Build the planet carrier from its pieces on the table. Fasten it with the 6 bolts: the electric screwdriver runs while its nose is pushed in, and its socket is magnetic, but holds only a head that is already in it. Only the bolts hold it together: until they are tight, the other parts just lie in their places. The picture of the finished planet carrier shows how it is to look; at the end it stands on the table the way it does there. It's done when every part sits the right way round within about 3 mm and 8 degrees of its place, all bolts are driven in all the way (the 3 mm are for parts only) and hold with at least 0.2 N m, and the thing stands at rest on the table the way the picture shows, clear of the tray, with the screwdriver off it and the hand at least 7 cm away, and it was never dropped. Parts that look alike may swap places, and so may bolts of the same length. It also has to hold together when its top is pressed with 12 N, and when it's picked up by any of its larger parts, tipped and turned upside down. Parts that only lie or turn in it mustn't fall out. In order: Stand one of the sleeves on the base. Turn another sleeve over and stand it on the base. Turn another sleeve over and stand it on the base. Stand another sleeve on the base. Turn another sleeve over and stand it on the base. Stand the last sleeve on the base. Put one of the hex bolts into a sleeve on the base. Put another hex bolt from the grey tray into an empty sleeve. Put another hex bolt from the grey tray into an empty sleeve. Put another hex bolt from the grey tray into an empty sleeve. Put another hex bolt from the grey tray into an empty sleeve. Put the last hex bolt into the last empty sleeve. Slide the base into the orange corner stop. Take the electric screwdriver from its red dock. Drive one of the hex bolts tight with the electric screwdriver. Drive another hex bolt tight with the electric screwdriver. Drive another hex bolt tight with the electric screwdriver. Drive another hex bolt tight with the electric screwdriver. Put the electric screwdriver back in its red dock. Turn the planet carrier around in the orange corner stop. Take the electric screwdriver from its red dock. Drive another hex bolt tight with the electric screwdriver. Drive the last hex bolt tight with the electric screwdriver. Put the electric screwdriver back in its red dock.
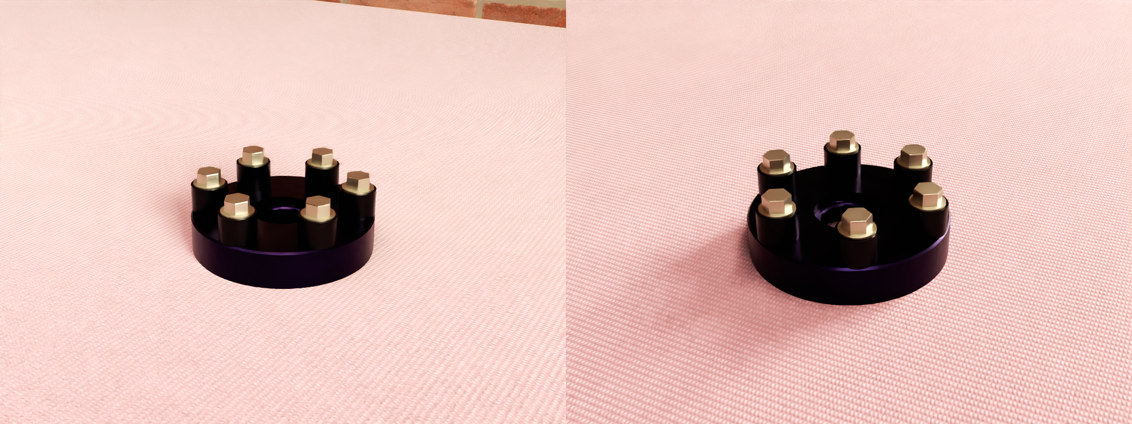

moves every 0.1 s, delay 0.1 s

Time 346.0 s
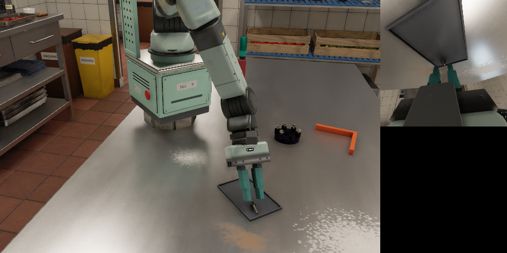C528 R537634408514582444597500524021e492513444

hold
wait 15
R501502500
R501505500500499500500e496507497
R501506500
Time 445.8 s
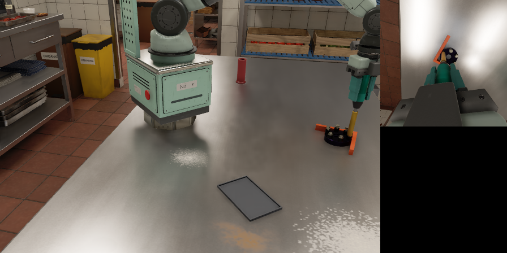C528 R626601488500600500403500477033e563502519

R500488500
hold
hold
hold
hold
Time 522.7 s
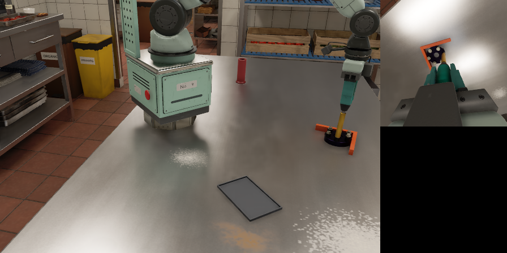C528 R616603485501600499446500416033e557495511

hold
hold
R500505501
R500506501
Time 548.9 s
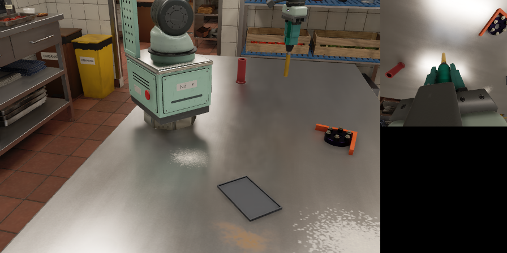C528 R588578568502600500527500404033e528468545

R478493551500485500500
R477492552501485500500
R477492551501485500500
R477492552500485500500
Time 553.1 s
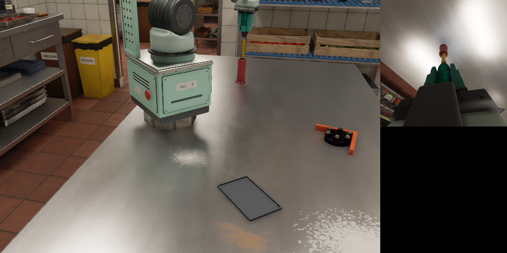C528 R559583635501600501581500442033e525479575

R499528501
R499531500
R500531499
R500530500
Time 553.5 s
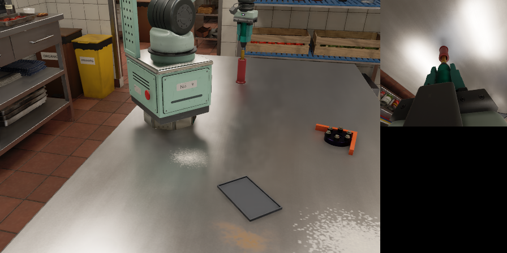C528 R558596635501600501581500442033e528485579

R500527500
R500524499
R500519499
R500514500
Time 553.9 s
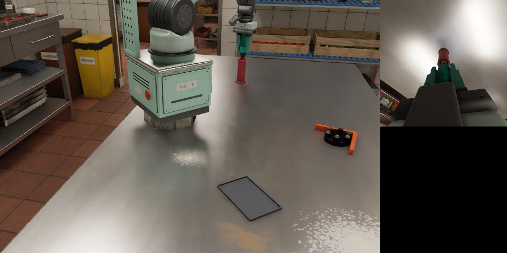C528 R558606635501600501581500442033e530489583

R500508501
R500504501
hold
hold
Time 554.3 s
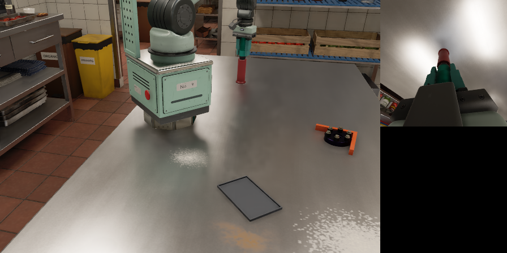C528 R558609635500600501581500442033e531492584

hold
hold
hold
hold
R501501501501500499529
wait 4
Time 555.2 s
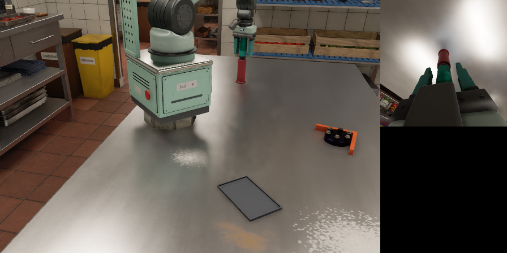C528 R559609635501600502581500442062e531492584

hold
R500500500
R500498500
R500492500
R500482500
R500472500
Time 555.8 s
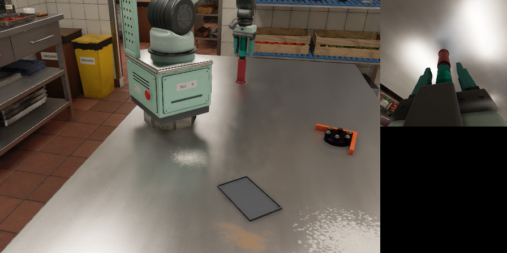C528 R559608635501600502581500442062e531491584

R499465500
R499460500
R500459500
R501461500
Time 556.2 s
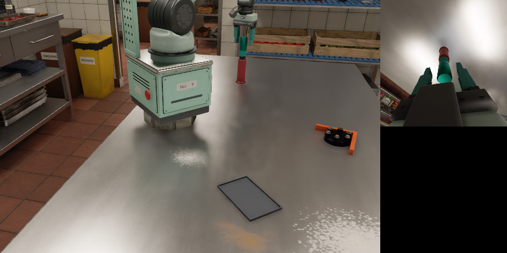C528 R558591635501600502581500442062e526482577

R500467500
R500474500
R500486500
R500493500
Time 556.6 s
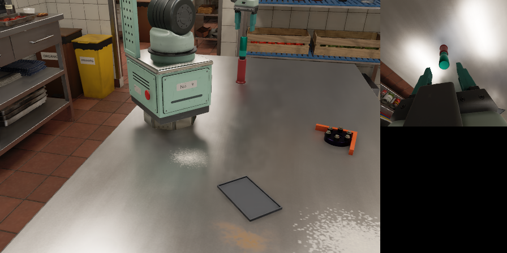C528 R558579635501600502581500442062e523477574

R500498500
hold
hold
hold
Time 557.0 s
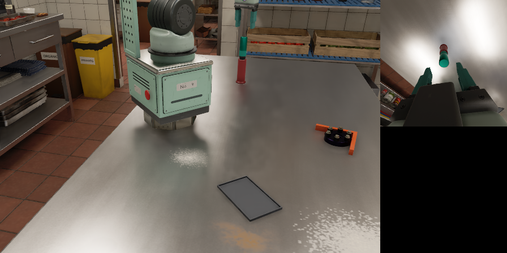C528 R558578635501600502581500442062e523477573

hold
hold
hold
hold
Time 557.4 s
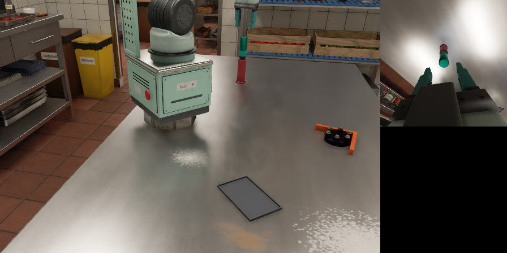C528 R558578635501600502581500442062e523477573

hold
hold
hold
hold
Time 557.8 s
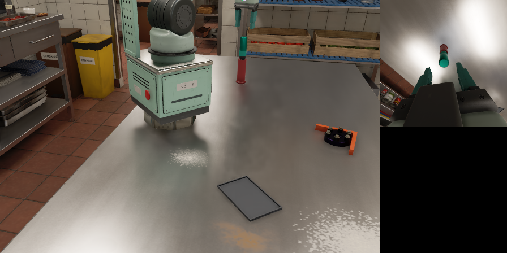C528 R558578635501600502581500442062e523477573

done
